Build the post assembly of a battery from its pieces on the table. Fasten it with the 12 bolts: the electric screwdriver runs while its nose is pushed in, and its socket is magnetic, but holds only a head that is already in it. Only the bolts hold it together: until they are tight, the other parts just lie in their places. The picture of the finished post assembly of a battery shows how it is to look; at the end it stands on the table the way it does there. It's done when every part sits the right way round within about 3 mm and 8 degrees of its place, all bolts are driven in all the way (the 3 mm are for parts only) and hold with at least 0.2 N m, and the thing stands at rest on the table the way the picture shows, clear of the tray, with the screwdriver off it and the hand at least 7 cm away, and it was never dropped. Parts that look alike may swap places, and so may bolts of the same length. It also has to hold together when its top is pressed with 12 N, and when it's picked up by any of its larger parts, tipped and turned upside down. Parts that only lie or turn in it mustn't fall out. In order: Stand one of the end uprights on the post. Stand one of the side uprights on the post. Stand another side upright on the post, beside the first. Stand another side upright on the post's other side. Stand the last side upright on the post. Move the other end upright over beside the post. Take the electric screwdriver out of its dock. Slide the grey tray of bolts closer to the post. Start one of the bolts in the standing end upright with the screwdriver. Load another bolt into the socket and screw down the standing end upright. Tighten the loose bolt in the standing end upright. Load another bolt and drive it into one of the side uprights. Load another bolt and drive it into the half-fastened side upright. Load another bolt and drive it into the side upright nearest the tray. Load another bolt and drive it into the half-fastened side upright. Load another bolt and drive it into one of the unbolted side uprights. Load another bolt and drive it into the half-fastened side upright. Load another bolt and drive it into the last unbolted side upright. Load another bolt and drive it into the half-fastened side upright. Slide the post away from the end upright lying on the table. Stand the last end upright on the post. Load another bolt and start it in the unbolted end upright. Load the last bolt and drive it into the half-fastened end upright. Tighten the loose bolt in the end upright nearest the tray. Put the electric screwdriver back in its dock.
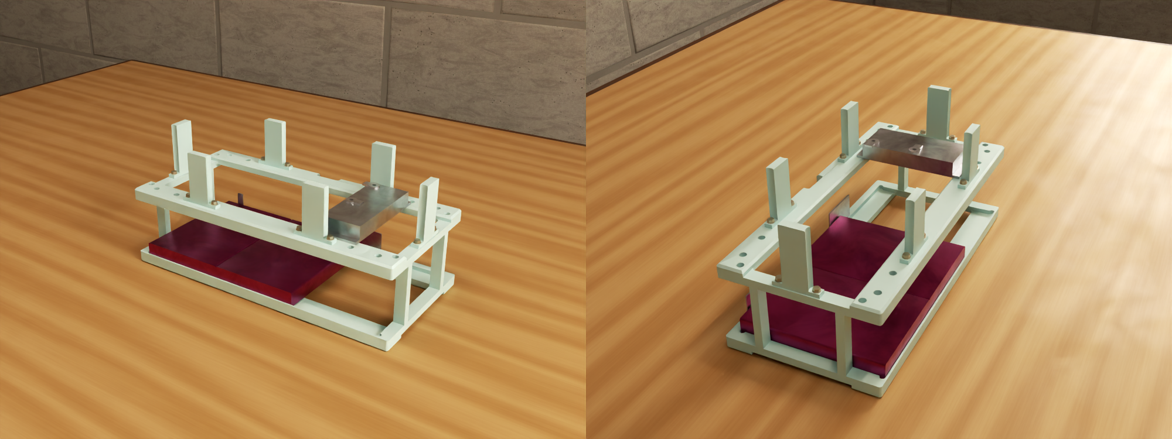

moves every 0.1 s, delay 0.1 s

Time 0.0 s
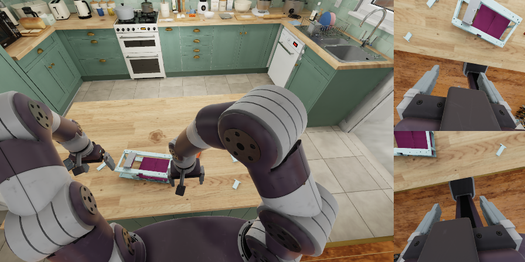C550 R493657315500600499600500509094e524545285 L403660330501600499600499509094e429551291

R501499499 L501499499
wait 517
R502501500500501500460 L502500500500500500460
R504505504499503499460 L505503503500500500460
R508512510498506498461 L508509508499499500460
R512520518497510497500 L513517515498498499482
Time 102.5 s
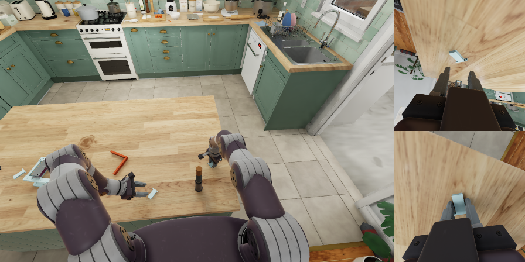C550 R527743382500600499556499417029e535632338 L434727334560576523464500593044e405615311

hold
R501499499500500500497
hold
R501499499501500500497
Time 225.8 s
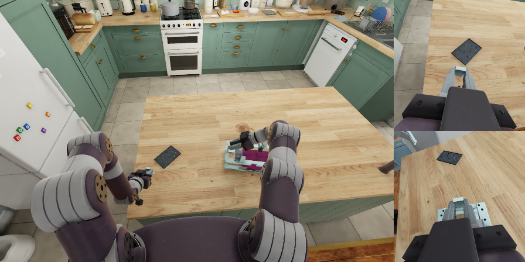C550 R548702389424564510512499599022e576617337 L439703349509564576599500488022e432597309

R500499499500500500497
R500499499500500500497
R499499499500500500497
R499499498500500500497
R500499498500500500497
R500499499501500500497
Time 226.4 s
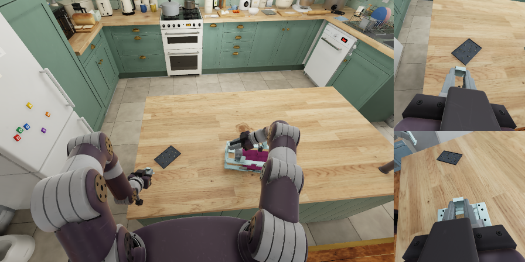C550 R548703388424564510512500599022e576617337 L439703349509564576599500488022e432597309

hold
R499499499500500500500
hold
hold
R500498499
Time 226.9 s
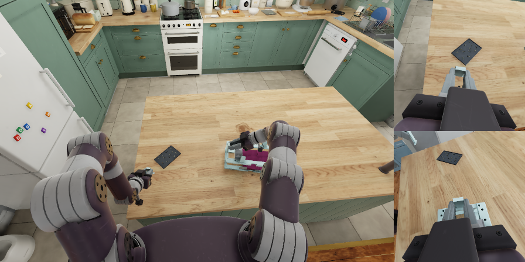C550 R548703389424564510512499599022e576617337 L439703349509564576599500488022e432597309

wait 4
R500499499500500500497
R500499499500500500497
R499499499500500500497
R499499499500500500497
R500499499500500500497
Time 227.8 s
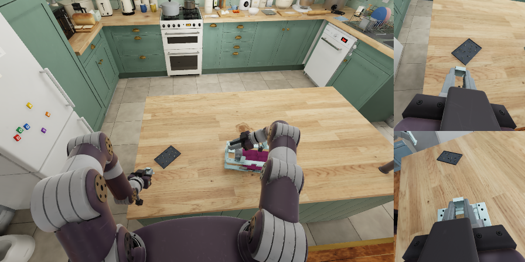C550 R548703389424564510512500599022e576617337 L439703349509564576599500488022e432597309

R500499499500500500497
R500499499500500500497
R499499499501500500497
R499499498501500500497
hold
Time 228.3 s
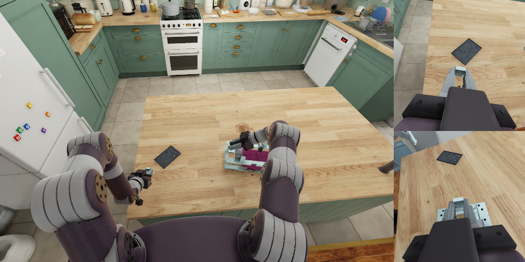C550 R548703389424564510512499599022e576617337 L439703349509564576599500488022e432597309

R500498499
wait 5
R500499499500500500497
R500499499500500500497
R499499499500500500497
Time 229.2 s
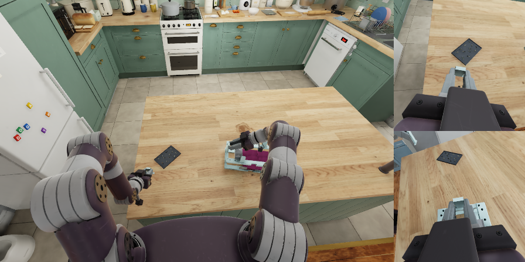C550 R548703389424564510512499599022e576617337 L439703349509564576599500488022e432597309

R499499499500500500497
R500499499500500500497
R500499499500500500497
R500499499500500500497
R499499498500500500497
R499499498500500500497
R500498499500500500497
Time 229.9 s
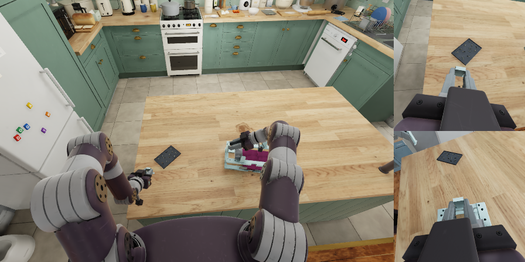C550 R548703388424564510512500599022e576617337 L439703349509564576599500488022e432597309

R500498499500500500497
hold
R499499499500500500497
R499499499500500500497
R500499499501500500497
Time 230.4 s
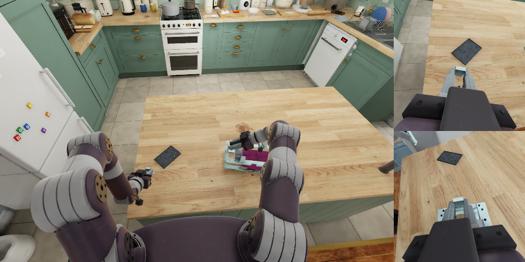C550 R548703388424564509512500599022e576617337 L439703349509564576599500488022e432597309

R500499499501500500497
hold
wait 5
R500499499500500499497
R500499499500500499497
